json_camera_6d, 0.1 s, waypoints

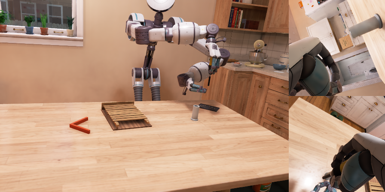R 428 -166 1456, -14 91 40, 2 41 -91, 20, tips 22 39 153, 34 78 154, 9 80 154. L 411 -31 1510, 82 29 -48, 51 -3 86, 0, tips 24 -49 133, 28 -65 136, 9 -56 78. Base. Camera 539, 8 -95 -29
{"right": {"position": [0.428, -0.166, 1.456], "rotation": [0.990, 0.116, 0.076, 0.022, 0.408, -0.913], "gripper": 0.020, "thumb": [0.022, 0.039, 0.153], "index": [0.034, 0.078, 0.154], "middle": [0.009, 0.080, 0.154]}, "left": {"position": [0.411, -0.031, 1.510], "rotation": [-0.238, 0.955, 0.176, 0.514, -0.029, 0.857], "gripper": 0.000, "thumb": [0.024, -0.049, 0.133], "index": [0.028, -0.065, 0.136], "middle": [0.009, -0.056, 0.078]}, "base": [0.000, 0.000, 0.000]}

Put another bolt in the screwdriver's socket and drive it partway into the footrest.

{"right": {"position": [0.435, -0.162, 1.466], "rotation": [0.991, 0.117, 0.071, 0.018, 0.403, -0.915], "gripper": 0.006, "thumb": [0.022, 0.062, 0.145], "index": [0.032, 0.070, 0.152], "middle": [0.009, 0.067, 0.148]}, "left": {"position": [0.411, -0.032, 1.509], "rotation": [-0.233, 0.956, 0.177, 0.516, -0.033, 0.856], "gripper": 0.001, "thumb": [0.025, -0.052, 0.131], "index": [0.029, -0.062, 0.134], "middle": [0.009, -0.056, 0.078]}, "base": [0.001, -0.001, 0.000]}
